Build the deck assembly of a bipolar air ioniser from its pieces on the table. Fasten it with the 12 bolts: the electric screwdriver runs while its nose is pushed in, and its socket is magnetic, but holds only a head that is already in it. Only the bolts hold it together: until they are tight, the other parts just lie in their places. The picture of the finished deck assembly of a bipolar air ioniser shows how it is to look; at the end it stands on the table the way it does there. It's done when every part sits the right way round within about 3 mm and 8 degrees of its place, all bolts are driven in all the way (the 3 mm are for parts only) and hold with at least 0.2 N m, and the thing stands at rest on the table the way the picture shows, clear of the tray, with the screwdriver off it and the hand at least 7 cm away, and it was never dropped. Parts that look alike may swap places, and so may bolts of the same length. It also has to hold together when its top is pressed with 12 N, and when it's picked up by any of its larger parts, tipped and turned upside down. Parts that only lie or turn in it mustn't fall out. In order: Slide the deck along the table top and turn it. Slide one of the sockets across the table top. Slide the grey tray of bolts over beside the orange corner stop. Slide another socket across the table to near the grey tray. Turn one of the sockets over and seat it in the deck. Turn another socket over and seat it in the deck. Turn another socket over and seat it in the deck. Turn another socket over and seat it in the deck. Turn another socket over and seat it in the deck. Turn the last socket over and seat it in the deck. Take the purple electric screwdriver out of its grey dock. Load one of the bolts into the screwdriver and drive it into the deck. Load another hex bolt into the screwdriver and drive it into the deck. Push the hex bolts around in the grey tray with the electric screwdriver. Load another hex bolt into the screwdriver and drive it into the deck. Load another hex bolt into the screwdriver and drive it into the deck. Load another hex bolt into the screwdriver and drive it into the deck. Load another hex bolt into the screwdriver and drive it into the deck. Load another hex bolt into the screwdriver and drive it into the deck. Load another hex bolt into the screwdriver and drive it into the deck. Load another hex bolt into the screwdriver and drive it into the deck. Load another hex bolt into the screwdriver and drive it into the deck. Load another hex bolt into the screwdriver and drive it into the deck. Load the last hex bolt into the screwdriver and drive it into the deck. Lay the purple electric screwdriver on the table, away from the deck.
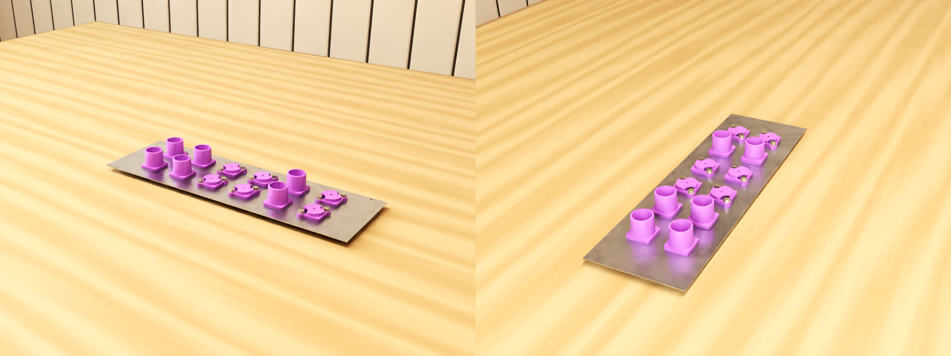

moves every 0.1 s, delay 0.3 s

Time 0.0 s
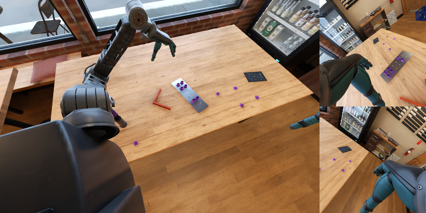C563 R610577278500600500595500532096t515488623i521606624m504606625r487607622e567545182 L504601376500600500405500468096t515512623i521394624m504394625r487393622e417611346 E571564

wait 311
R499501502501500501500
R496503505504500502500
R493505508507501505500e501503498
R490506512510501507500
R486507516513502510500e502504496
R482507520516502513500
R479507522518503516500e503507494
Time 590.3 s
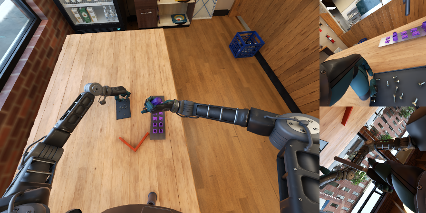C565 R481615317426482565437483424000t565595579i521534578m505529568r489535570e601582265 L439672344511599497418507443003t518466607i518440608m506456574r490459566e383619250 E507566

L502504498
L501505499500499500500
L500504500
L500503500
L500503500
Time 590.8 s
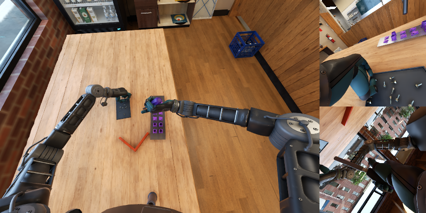C565 R481615317426482565437483424000t565595579i521534578m505529568r489535570e601582265 L440674343511599497418507443003t518466607i518440608m506456574r490459566e383620249 E507566

hold
L500502500
hold
L500502500
L500500500
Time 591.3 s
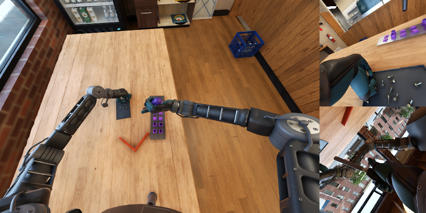C565 R481615317426482565437483424000t565595579i521534578m505529568r489535570e601582265 L440675342511599497419507442003t518466607i518440608m506456574r490459566e384621248 E507566

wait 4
Li499500500
hold
L500501500
L500502500t500495500i501505500
hold
L500502500i501505500
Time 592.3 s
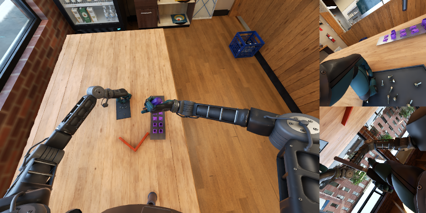C565 R481615317426482565437483424000t565595579i521534578m505529568r489535570e601582265 L440675343511599497419507442003t518466607i518440608m506456574r490459566e384621248 E507566

Li500505500
Li500505500
Lt499498500
Lt500496500
Lt500500499i500501499
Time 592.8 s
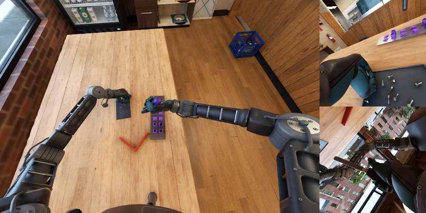C566 R481615317426482565438483424000t565595579i521534578m505529568r489535570e600582266 L439675342511599497419507442000t518461607i519447608m506456574r490459566e384620248 E507566

Lt501498498i501504497m500500499r500500499
Lt501496497i502506496m500500497r500500497
Li501506497
Lm500500497r500500497
Lm500500497r500500497
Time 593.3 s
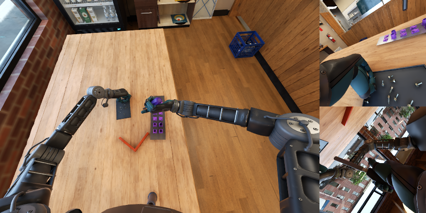C566 R481615317426482565438483424000t565595579i521534578m505529568r489535570e600582266 L439675343511599497419507442000t518461606i520448608m506456573r490459565e384620248 E507566

Lm500500497
Lm500500497r500500497
Lm500500497
L500500499500500500500m500500497r500499497
L500489498499499498500m500500497r500499497
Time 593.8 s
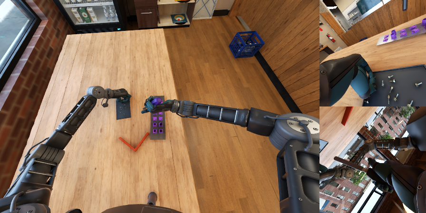C566 R481615317426482565438483424000t565595579i521534578m505529568r489535570e600582266 L439675342511599497419507442000t518461606i519448608m506456568r490459560e384620248 E507566

L499477497497497494500
L497478494494493488500m500499498r500499499
L496487489492490483500r500499499
L496493486491489480500
R498500500 L496494486490489479500
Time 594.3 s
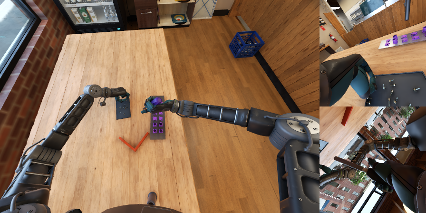C565 R481615317426482565437483424000t565595579i521534578m505529568r489535570e601582266 L440668341520598493423512438000t518461606i519448608m506456564r490458556e381620246 E507566

R484500502i501500494 L496495487490489479500
R468501505 L496495487490488479500
R458501505 L495496486490488480500
R456501504m500502494 L495497486490489480500
R456500505 L497496486490489479500
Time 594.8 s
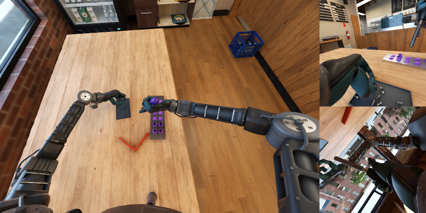C565 R475616318426482565437484424000t565595579i521534578m505529568r489535570e595584268 L439664333558580485445525420000t518461606i519448608m506455563r490457556e380624235 E507566

R458501505 L498496486490488479500
R463503505 L498496486491488480500
R470505504r500501495 L498496486491489480500
R479507504 L498496485490489479500
R486507504 L499496486491490480500e511508473
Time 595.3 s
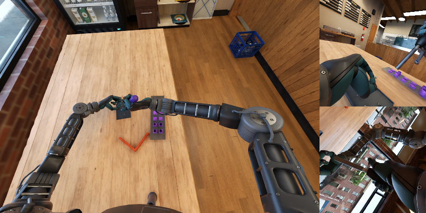C566 R449617321426482564438483423000t565595579i521534578m505529568r489535570e576589275 L438660324588547491478523405000t518461606i519448608m506455563r490457556e383629220 E507566

R493505502m500502494 L499498491495493488500
L500499497498498496500
hold
hold
hold
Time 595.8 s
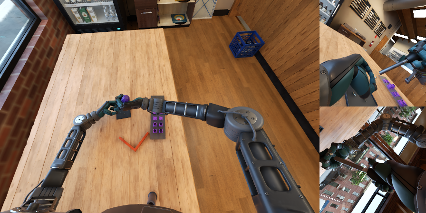C565 R445620322426482565437483424000t565595579i521534578m505529568r489534570e569591275 L438658320597525498494516401000t518461606i519448608m506455563r490457556e388633210 E507566

hold
hold
hold
hold
hold
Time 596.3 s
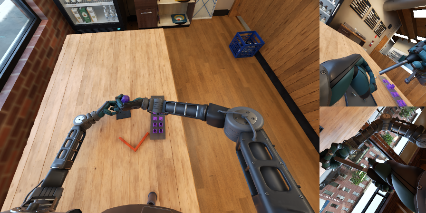C565 R445619323426482565437483424000t565595579i521534578m505529568r489534570e570591275 L438658320597525497493516401000t518461606i519448608m506455563r490457556e387633211 E507566

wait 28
R499501499
R498503498 L500500501500499500500
R498505498i500500495
R498504498 L500500500501499500500
R499502499
hold
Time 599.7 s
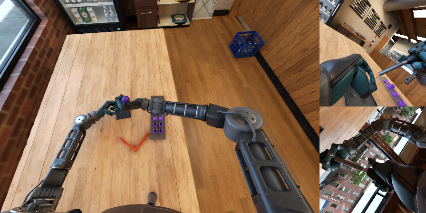C565 R444620322426482565437483424000t565595579i521534578m505529568r489534570e569592275 L438658320597525498494516401000t518461606i519448608m506455563r490457556e388633210 E507566

hold
R500500501
hold
hold
hold
hold
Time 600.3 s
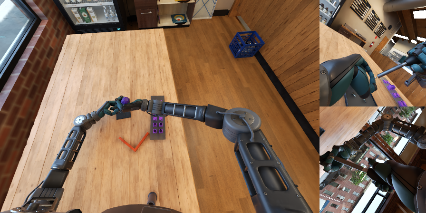C565 R444622321426482565437483424000t565595579i521534578m505529568r489534570e569593275 L438658320597525499495517402000t518461606i519448608m506455563r490457556e388634210 E507566

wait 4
R500500501
R499500502
R499501502
R499501501
hold
R499500500
hold
R499500501
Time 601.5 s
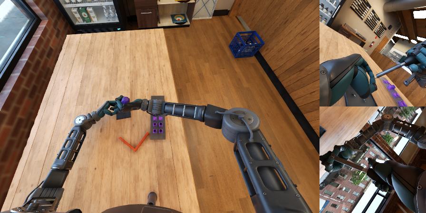C565 R444622322426482565437483424000t565595579i521534578m505529568r489534570e568593275 L438658320597525499495517402000t518461606i519448608m506455563r490457556e388634210 E507566

hold
R499500500
L500499501499501500500
R499500499 L500499501498503500500
L500500501498505501500
R500500501i500500494 L500500500497505501500
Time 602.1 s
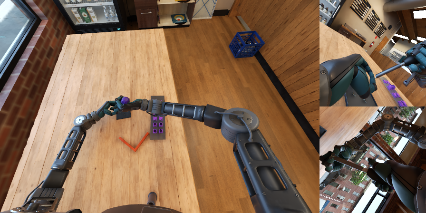C565 R444623322426482565437483424000t565595579i521534578m505529568r489534570e568593275 L438658320597525499494516402000t518461606i519448608m506455563r490457556e388633210 E507566

L500500500497505501500
R500499502 L500500501498505502500
R499499502 L500500501498505502500
R499499501r500501495 L500500501497505501500
R499499500 L500500501497505501500
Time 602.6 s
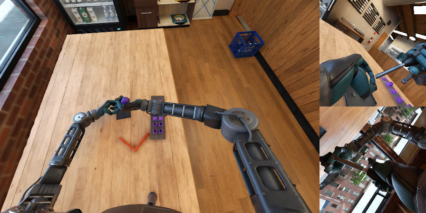C565 R444623322426482565437483424000t565595579i521533577m505529568r489534570e567593275 L438658320596526489486512402000t518461606i519448608m506455563r490457556e385631215 E507566

R500499500m500502494 L500501500497505501500
L500501501498505501500
R501500501 L500500501498505501500
L500500501498505501500
R499499501 L500500500497505501500
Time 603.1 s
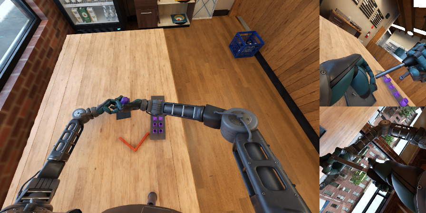C565 R443623322426482565437483424000t565595579i521533577m505529568r489534570e567593275 L438658320594527479476506403000t518461606i519448608m506455563r490457556e383629220 E507566

L500500501497505501500
R499499500 L500500501497505501500
L500500501498505501500
R500499499m500502494 L500500500498505501500
L500499500498504501500
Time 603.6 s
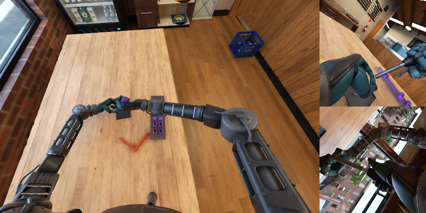C565 R443623322426482565437483424000t565595579i521533577m505529568r489534570e567593275 L438658320591528469467501406000t518461606i519448608m506455563r490457556e382628226 E507566

R501500501
Ri501500495r500501495 L500500500
Lt500495497
R501498500
R501497499
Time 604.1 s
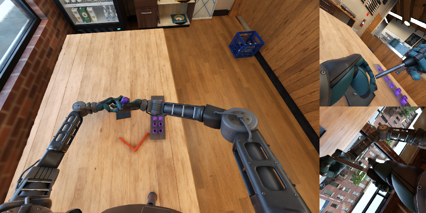C565 R443623322426482565437483424000t565595579i521533577m505529567r489534570e567593275 L438658320588528462461498408000t518461606i519448608m506455563r490457556e381627229 E507566

R502495499
R502494500
R503494500i500500494 Lt500494497
R503495500r500501495 Li501504498
R502496499m500502494
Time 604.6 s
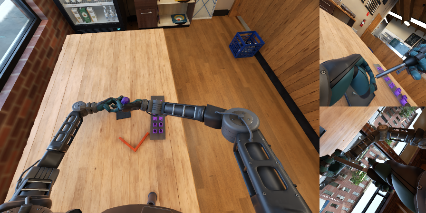C565 R444621322426482565437483424000t565595579i521533577m505529567r489534569e569592275 L438658320588528462461498408000t518460606i519450607m506455563r490457556e381627229 E507566

hold
R500499500
Rm500502494r500501495
hold
hold
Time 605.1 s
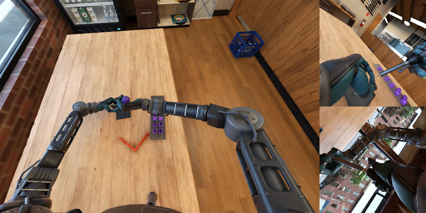C565 R445620322426482565437483424000t565595579i521532576m505528567r489533569e570592275 L438658320588528462461498408000t518460606i520450607m506455563r490457556e381627229 E507566

hold
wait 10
R506499501498500496500 L499500501502502502500t500496498i500503498m500500501r500500501
R515498501496501491500 L497500503505505505500t500500499i499497499m500501505r500501505
R523498501494502486500 L504499504509508509500t500505501i499492501m500502508r500502508
R527501500493502484500 L515498504513511513500t500507501i499491501m500501510r500500507
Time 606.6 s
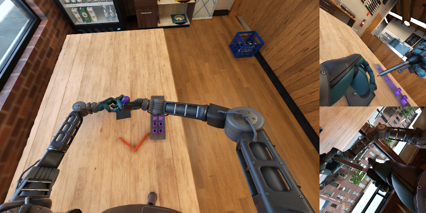C565 R445620322426483565437484424000t565595579i521532576m505528567r489533569e571590275 L438658320588528462461498408000t518460606i520450607m506455563r490457556e381627229 E507566

R529504500493502483500e526469498 L522498504515513515500r500501505
R531507500492502482500 L524498504515514515500m500500502r500501503
R536510499493502484500 L524499503515514515500m500499501
R542513497494502486500 L523499503515514515500
R542518495496501490500 L523499502515514515500
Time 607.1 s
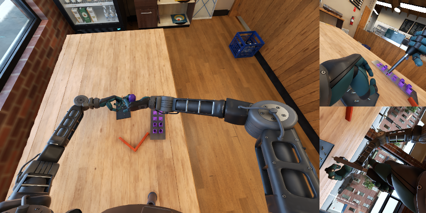C565 R459622322428510568431493428000t565595579i521532576m505528567r489533569e585575274 L444659321572554456444507418002t517466607i518441608m506457574r490459565e381624237 E507566

R539520495 L523499502515514515500
R527522497499500499500 L523500503515514515500
R511521499 L523500503515513515500
R501514500 L523500502515513515500
L523499501515514515500
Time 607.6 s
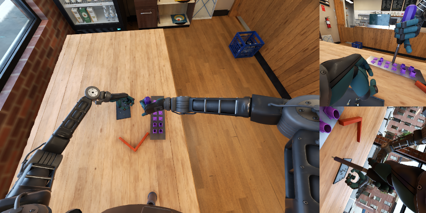C565 R480632319433527569429500430000t565595579i521532576m505528567r489533569e596567270 L455660323540583460422508438003t517466607i518440608m506456575r490460566e384622247 E507566

R500501500 L518499501511510511500
L509499501505504505500
L501500500
hold
hold
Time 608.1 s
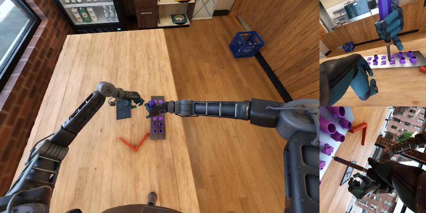C565 R482637319433527569429500430000t565595579i521532576m505528567r489533569e595569270 L465661324511597477409500458003t517466607i518440608m506456575r490460566e387620254 E507566

hold
hold
hold
hold
hold
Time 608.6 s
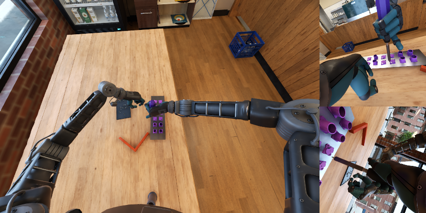C565 R481637319433527569429500430000t565595579i521532576m505528567r489533569e595569270 L465661324511597477409500458003t517466607i518440608m506456575r490460566e387620253 E507566

hold
hold
hold
hold
hold
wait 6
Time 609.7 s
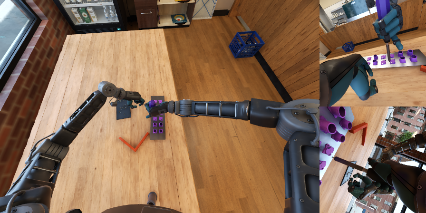C565 R481637319433527569429500430000t565595579i521532576m505528567r489533569e595569270 L465661324511597477409500458003t517466607i518440608m506456575r490460566e387620253 E507566

hold
hold
hold
hold
hold
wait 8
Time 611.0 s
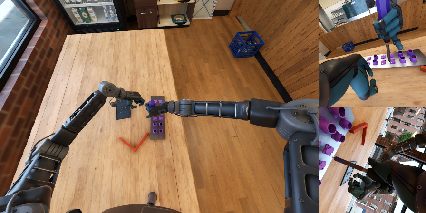C565 R481637319433527569429500430000t565595579i521532576m505528567r489533569e595569270 L465661324511597477409500458003t517466607i518440608m506456575r490460566e387620253 E507566

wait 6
R500501500
R499502499
R499503498r500502495
R499503498
R499502499m500502494
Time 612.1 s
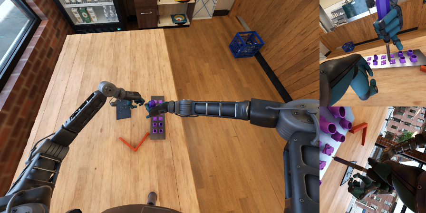C565 R481638319433527569429500430000t565595579i521532576m505528567r489533569e595570271 L465661324511597477409500458003t517466607i518440608m506456575r490460566e387620253 E507566

R499501500
R500501499
hold
R502500500
R502500501
